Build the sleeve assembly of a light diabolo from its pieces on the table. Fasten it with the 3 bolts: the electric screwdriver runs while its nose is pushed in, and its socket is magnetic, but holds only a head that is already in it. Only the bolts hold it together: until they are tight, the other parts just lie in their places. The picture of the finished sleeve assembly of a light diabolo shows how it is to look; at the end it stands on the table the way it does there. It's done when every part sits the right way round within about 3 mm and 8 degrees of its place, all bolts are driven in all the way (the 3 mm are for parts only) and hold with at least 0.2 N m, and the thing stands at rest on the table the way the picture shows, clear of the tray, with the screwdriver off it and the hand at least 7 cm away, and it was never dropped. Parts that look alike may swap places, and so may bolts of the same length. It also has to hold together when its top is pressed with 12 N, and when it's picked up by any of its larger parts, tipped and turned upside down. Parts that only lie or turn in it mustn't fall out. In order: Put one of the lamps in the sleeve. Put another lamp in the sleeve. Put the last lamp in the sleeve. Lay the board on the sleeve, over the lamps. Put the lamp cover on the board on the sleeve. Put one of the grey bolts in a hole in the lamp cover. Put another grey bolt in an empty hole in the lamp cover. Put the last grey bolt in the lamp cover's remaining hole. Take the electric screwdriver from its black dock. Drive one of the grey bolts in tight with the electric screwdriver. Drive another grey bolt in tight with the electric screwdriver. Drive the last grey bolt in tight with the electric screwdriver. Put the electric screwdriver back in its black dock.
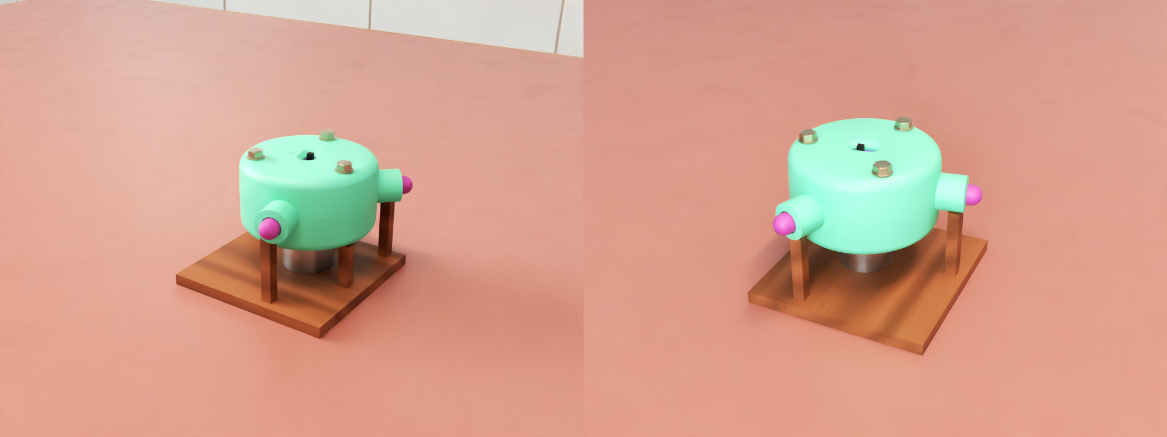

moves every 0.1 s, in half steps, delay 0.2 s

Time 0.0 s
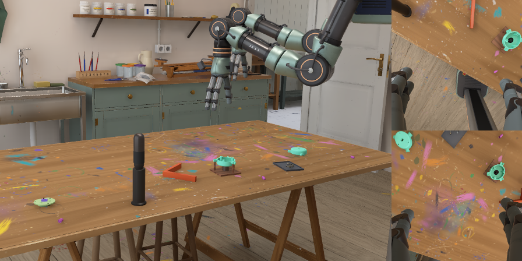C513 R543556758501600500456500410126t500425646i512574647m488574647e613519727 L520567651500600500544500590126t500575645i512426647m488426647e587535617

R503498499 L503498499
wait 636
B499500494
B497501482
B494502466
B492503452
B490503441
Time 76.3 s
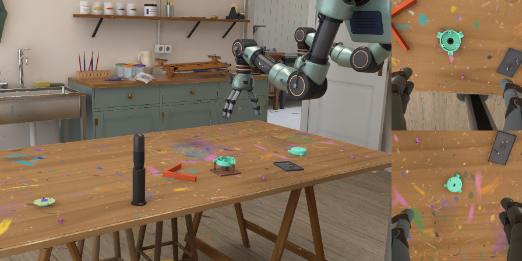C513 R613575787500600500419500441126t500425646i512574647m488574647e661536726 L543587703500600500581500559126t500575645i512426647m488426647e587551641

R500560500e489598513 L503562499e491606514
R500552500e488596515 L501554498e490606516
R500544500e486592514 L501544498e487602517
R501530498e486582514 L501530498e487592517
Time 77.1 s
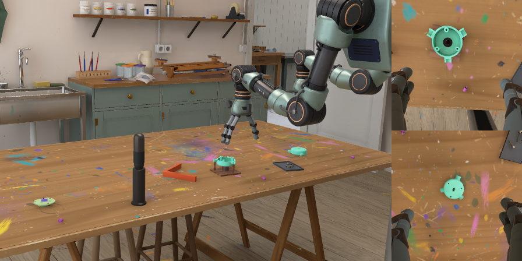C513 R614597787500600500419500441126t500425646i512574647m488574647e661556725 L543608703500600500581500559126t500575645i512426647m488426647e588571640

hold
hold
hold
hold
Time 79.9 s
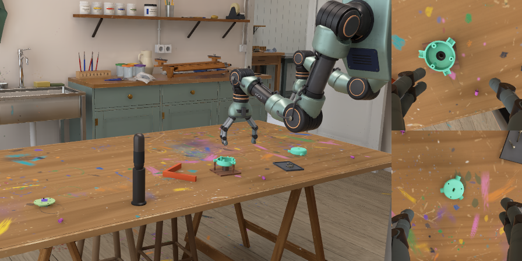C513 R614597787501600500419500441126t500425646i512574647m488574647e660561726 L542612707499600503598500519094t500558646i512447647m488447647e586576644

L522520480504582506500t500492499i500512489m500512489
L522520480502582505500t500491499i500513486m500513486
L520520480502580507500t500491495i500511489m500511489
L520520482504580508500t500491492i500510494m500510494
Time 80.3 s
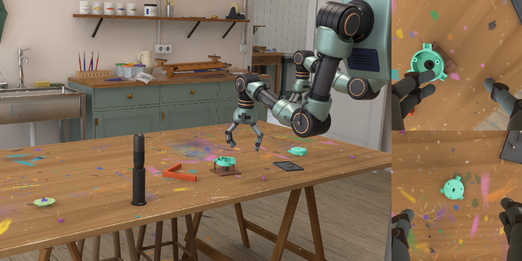C513 R614597787501600500419500441126t500425646i512574647m488574647e660561726 L546616703498600506593504462069t500549645i512463639m488463639e591578638

L521520484504580508500t500490488i500509498m500509498
L520522486504582508500t500489489i500505500m500505500
L521520484503580510500t500490492i500505500m500505500
L521520482503580510500t500493496
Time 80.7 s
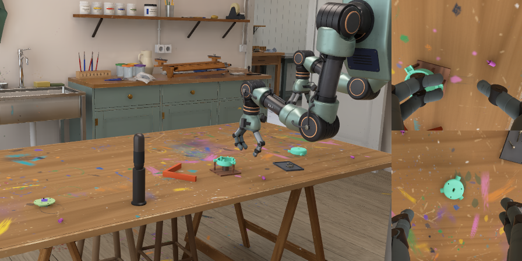C513 R614597787501600500419500441126t500425646i512574647m488574647e660561727 L550621700498600510557509418043t500536635i512476631m488476631e597580632

L521518482502580511500t500494499
L518518481502580511500t500495500
L517518483502578511500t500496500
L520518482502578513500t500495499i500502499m500502499
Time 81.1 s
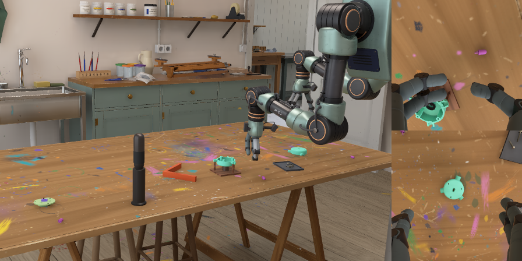C513 R614597787501600500419500441126t500425646i512574647m488574647e660560727 L554625697497599513502513401030t500526629i512479631m488479631e602581626

L523518483502582513500t500494498i500504498m500504498
L523518485502580513500t500499500i500499500m500499500
L523520485501580515500t500501501i500498501m500498501
L523520483503578516500
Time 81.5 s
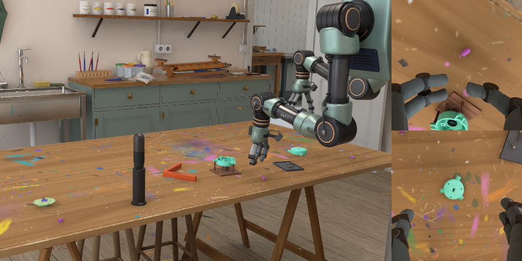C513 R614597787501600500419500441126t500425646i512574647m488574647e660560727 L558629693496599516447512416022t500520628i512481629m488481629e607581621

L521518484501572515500
L518516485501566515500
L515512488500552511500
L510510491502536507500
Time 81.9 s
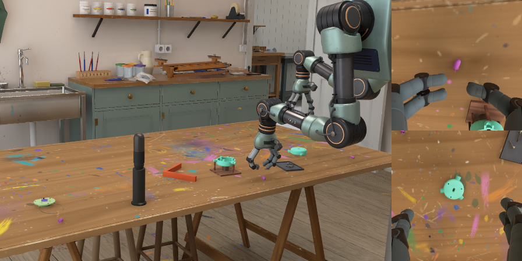C513 R614597787501600500419500441126t500425646i512574647m488574647e660560727 L562633690495598519410505456026t500522629i512479631m488479631e612580616

L504504495501518504500
hold
hold
hold
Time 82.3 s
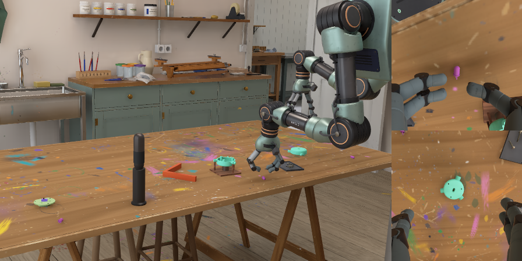C513 R614597787501600500419500441126t500425646i512574647m488574647e660560727 L564635689495598521403500477026t500522629i512479631m488479631e614580613

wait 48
L503504499
L503510497
L506518496
L505524498
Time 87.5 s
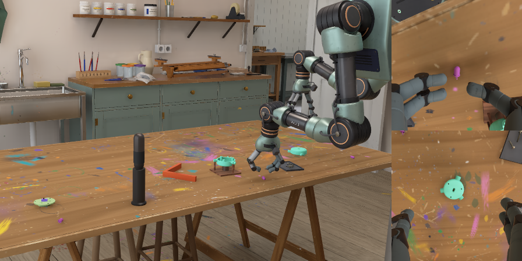C513 R614597787501600500419500441126t500425646i512574647m488574647e660560727 L564636689495598521403500477026t500522629i512479631m488479631e615580613

L505526498
L503520497
L503514497
L503508499t500498500i500503500m500503500
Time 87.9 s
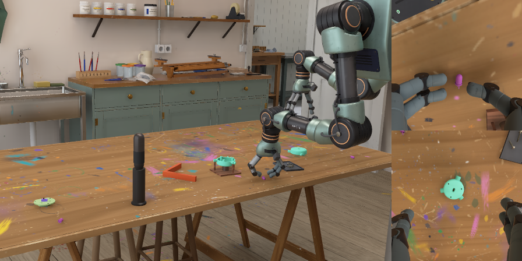C513 R614597787500600500419500441126t500425646i512574647m488574647e660560727 L565641688495598521403500477026t500522629i512479631m488479631e615580613

L504502501t500497499i500502499m500502499
L504500501t500496499i500503500m500503499
L504500501t500495498i500503499m500503498
L504500499m500503499
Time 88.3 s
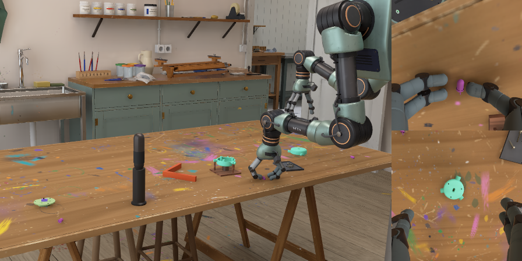C513 R614597787500600500419500441126t500425646i512574647m488574647e660560727 L565643688495598521403500477023t500520629i512481630m488481630e616580613

Lt500497499i500502500
Lt500498500i500502500m500502500
hold
Lt500498500i500502500m500502500
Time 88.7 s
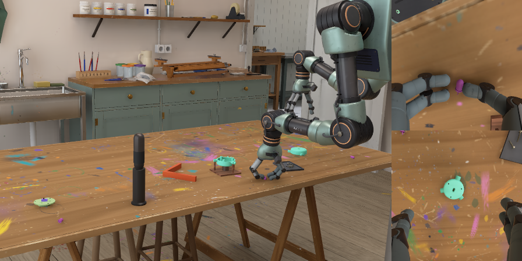C513 R614597787501600500419500441126t500425646i512574647m488574647e660560727 L566643689495598521403500477015t500516627i512484629m488484629e616579613

Li500502500m500502500
Lt500498499i500502500m500503500
Lt500498499i500502500
Lt500498500i500502500m500502500
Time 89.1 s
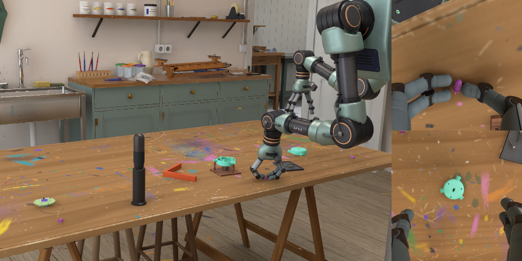C513 R614597787501600500419500441126t500425646i512574647m488574647e660560727 L566643689495598521403500477011t500514628i512486629m488486629e616579613

Lt500498500i500502500m500502500
Lt500503503i500499502m500499502
Lt500500503i500501502m500501502
Lt500497502i500503502m500504501
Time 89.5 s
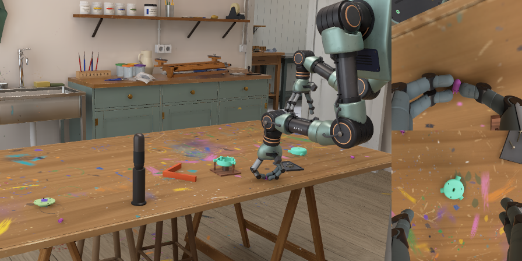C513 R614597787501600500419500441126t500425646i512574647m488574647e660560727 L566643689495598521403500477006t500511627i512488629m488488629e616579613

Lt500495500
Lt500495500i500504501m500505500
Lt500500499i500500501m500500499
Lt500498498i500501499m500502498
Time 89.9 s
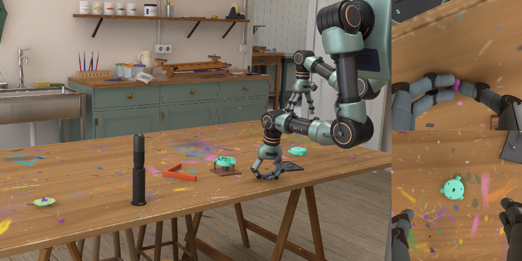C513 R614597787500600500419500441126t500425646i512574647m488574647e660560727 L566643689495598521403500477003t500510630i512490630m488490631e616579613

Lt500497497i500502498m500503498
Li500502499m500502499
Li500503499m500503499
Lt500496498
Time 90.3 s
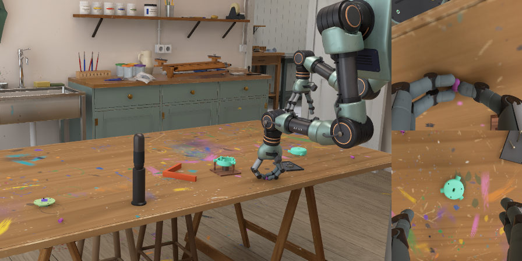C513 R614597787500600500419500441126t500425646i512574647m488574647e660560727 L566643689495598521403500477003t500510629i512490630m488491630e616579613

Li500504499m500504498
Lt500495497
hold
hold
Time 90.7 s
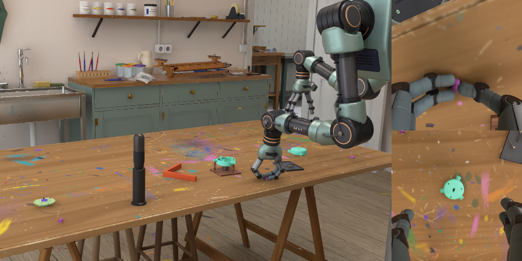C513 R614597787500600500419500441126t500425646i512574647m488574647e660560727 L566643689495598521403500477003t500510629i512490630m488491631e616579613

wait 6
Li500504498
hold
hold
hold
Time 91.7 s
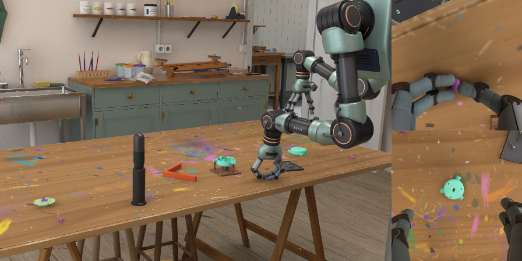C513 R614597787500600500419500441126t500425646i512574647m488574647e660560727 L566643689495598521403500477003t500510629i512490630m488491631e616579613

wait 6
L500498500
L498492499
L490484503500496500500
L474472512497486501500
L451462523495476502500
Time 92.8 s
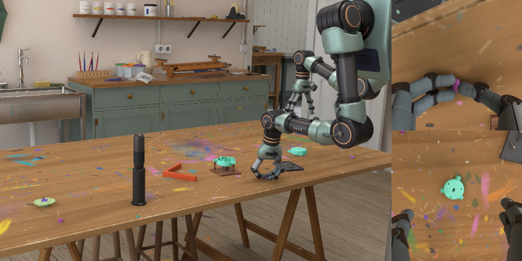C513 R614597787501600500419500441126t500425646i512574647m488574647e660560727 L566642689495598521403500477002t500510629i512490630m488491631e616579613

L431456532492466504500
L416454537492458505500
L408454541492454505500
L415462535492458505500
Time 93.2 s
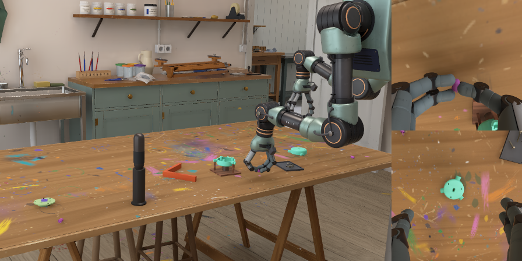C513 R614597787500600500419500441126t500425646i512574647m488574647e660560727 L556636693491598516407498462002t500510629i512490630m488491631e609581619

L437472526494468504500
L463484514496478505500
L483496506
L496502501499496502500
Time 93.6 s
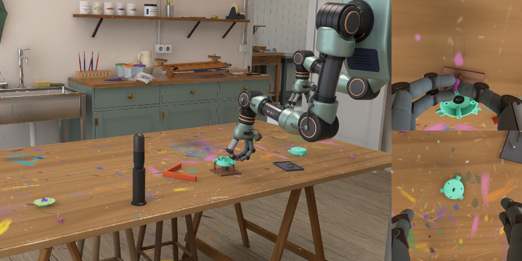C513 R613597787501600500419500441126t500425646i512574647m488574647e660560727 L539628700484598507422492437002t500510629i512490630m488491631e595580632

L498502499
hold
hold
Lt500496498
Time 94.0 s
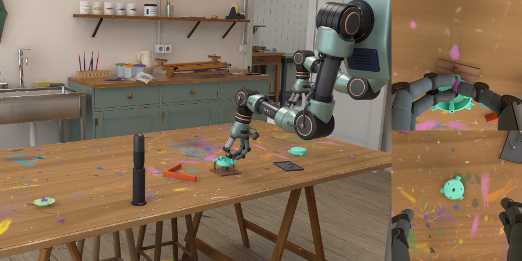C513 R614597787501600500419500441126t500425646i512574647m488574647e660561726 L537628701482598505426490434002t500510629i512490630m488491631e593579634

hold
hold
Lm500504498
hold
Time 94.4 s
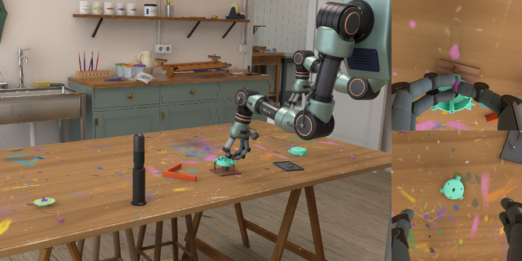C513 R614597787501600500419500441126t500425646i512574647m488574647e660561726 L537628701482598505426490434002t500510630i512490630m488491631e593579634

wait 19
L503502497499500502500
L503508497497500503500
L503510497
L501508496
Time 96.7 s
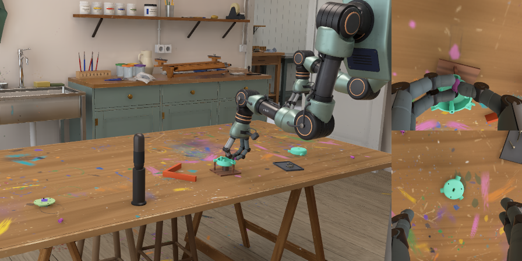C513 R614597787501600500419500441126t500425646i512574647m488574647e660561727 L537628701482598505426490434002t500510630i512490630m488491630e594579634

L499506497
L501506498
L500502500
L499500502i500505498
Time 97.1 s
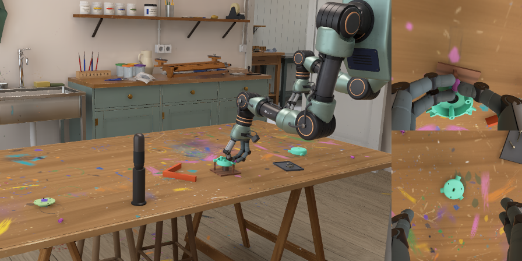C513 R614597787501600500419500441126t500425646i512574647m488574647e660561727 L537631701481598504426488434002t500510630i512490630m488491630e594579634

L499500502
L499500502
hold
L500502500
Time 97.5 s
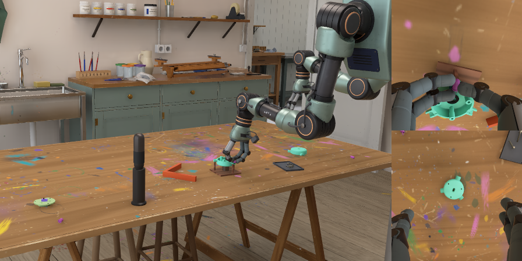C513 R614597787500600500419500441126t500425646i512574647m488574647e660560727 L536631701481598504426488434002t500510630i512490630m488491630e594579634

L500504500
L502504501
hold
Lt500497499i500503498m500503499
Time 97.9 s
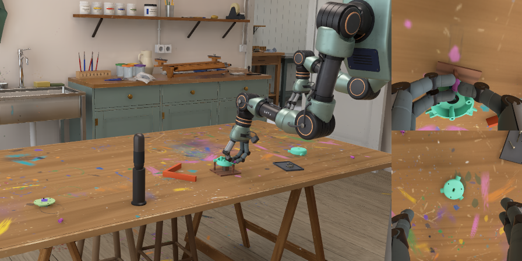C513 R614597787500600500419500441126t500425646i512574647m488574647e660560727 L536631701481598504426488434002t500510629i512490630m488491630e594579635

Lt500499500i500501500m500501500
Lt500501500i500499500m500499500
L500502500t500502500i500498500m500498500
Lt500501500i500499500m500499500
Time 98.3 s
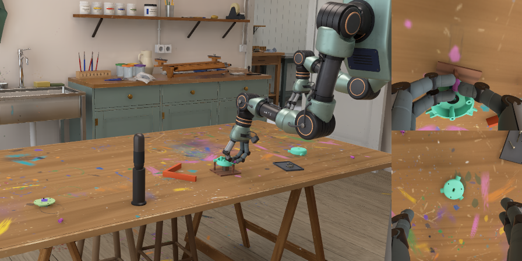C513 R614597787500600500419500441126t500425646i512574647m488574647e660560727 L536631701481598504426488434003t500510629i512490630m488491630e594579635

Lt500502501i500498500m500497501
L500500500t500503501i500498500m500496501
hold
Lt500505501i500497500m500494501
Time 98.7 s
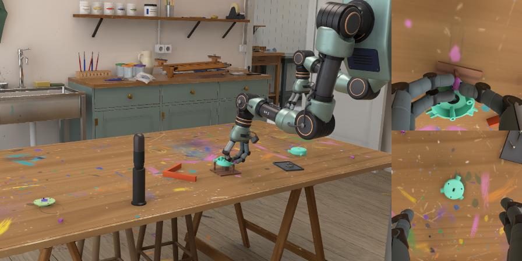C513 R614597787500600500419500441126t500425646i512574647m488574647e660560727 L536632702481598504426488434005t500511628i512488630m488490630e594579635

Lt500505501m500494501
L503496497t500507501i500496500m500491501
L503490497t500507500i500494500m500489501
L503484497t500503500i500496500m500491501
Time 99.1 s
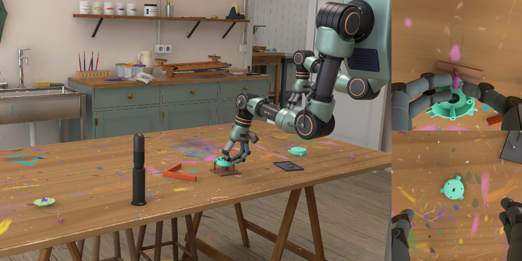C513 R614597787501600500419500441126t500425646i512574647m488574647e660560727 L536632702481598504426488434014t500516629i512485630m488486629e594579635

L501478498t500503500i500496500m500497500
L501478498t500501500m500501500
L498480499
L500488500
